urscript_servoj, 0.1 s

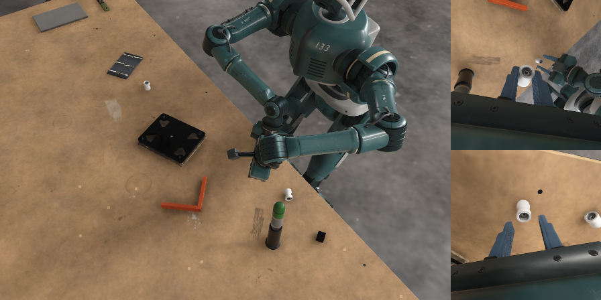R joints 93 -4 -107 99 -106 70 -95, 370 119 52, 25 11 -96, -38 92 0, 42. L joints 116 47 -113 74 -45 89 -22, 510 247 258, -13 -44 -89, -69 -60 40, 23. Torso joints 319. Base. Camera 988 813 1256, -34 -52 -78, -83 55 0
servoj([1.6244, -0.0743, -1.8756, 1.7196, -1.8553, 1.2162, -1.6548]) # right
rq_move(157) # right
servoj([2.0265, 0.8156, -1.9709, 1.2835, -0.7804, 1.5519, -0.3923]) # left
rq_move(201) # left
set_torso([0.319])
set_base([0.000, 0.000, 0.0000])

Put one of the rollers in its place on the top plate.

servoj([1.6217, -0.0753, -1.8781, 1.7179, -1.8578, 1.2142, -1.6542]) # right
servoj([1.9813, 0.7792, -1.9165, 1.3275, -0.7460, 1.3910, -0.4270]) # left
rq_move(221) # left
set_torso([0.320])
set_base([0.000, 0.000, -0.0001])
